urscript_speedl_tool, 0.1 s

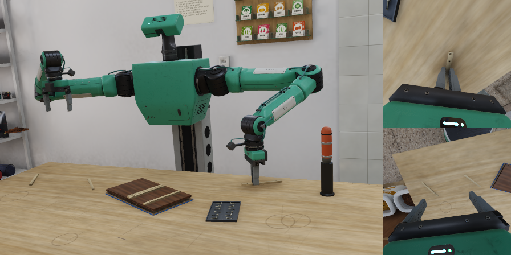R -586 217 1737, 0 100 0, 90 0 -43, 110. L 195 501 1439, -2 100 -2, -14 2 99, 9. Base. Camera 528, -1 19 98, 100 8 0

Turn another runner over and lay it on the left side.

speedl(in_tool([0.000, 0.000, 0.000, 0.00, 0.00, 0.00]), a=5) # right
rq_move(0) # right
speedl(in_tool([0.143, 0.042, -0.093, 0.25, 0.43, 0.49]), a=5) # left
rq_move(254) # left
set_base([0.000, 0.000, 0.00])
